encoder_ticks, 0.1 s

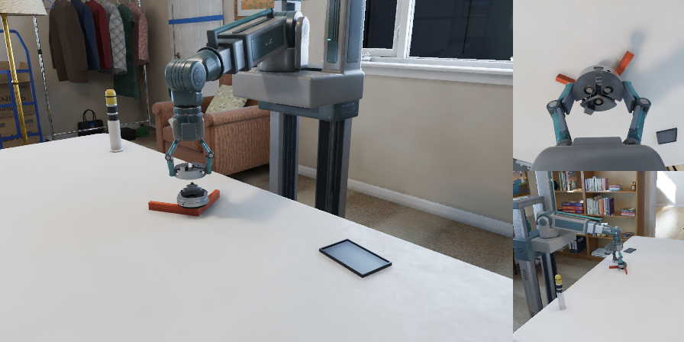R joints -19 79 37 37 0 -79 142, 544 171 87, 0 0 -100, -84 54 0, 75. Torso joints 688. Base. Camera 1104 983 405, -66 -68 -31, -72 69 0
1829,2944,37,37,2045,1152,3664,75,688,0,0,2048

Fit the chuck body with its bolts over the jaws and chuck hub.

1823,2945,39,39,2045,1151,3670,64,689,0,0,2048
